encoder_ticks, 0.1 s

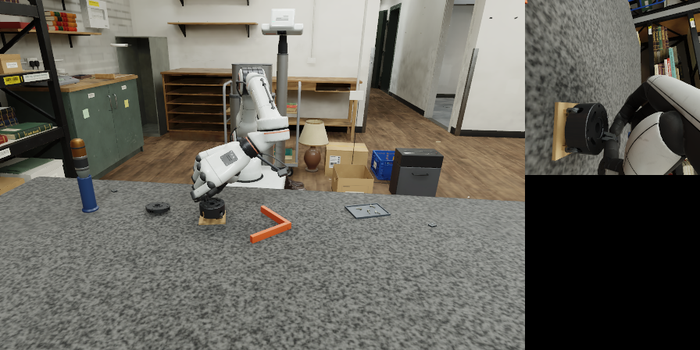R joints -17 29 79 -85 94 24, 685 -24 58, -31 -57 -76, 84 -53 5, 0, tips 25 51 154, 26 80 156, 9 64 89, -14 61 79, -31 60 72. Torso joints 233. Base. Camera 1567 256 487, -92 -11 -36, -12 99 1
1854,2377,2945,1085,3118,2318,0,25,51,154,26,80,156,9,64,89,-14,61,79,-31,60,72,233,0,0,2048

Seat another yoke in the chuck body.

1838,2425,2902,1016,3197,2246,0,28,65,148,29,67,148,9,64,89,-14,61,79,-30,59,72,233,0,0,2048
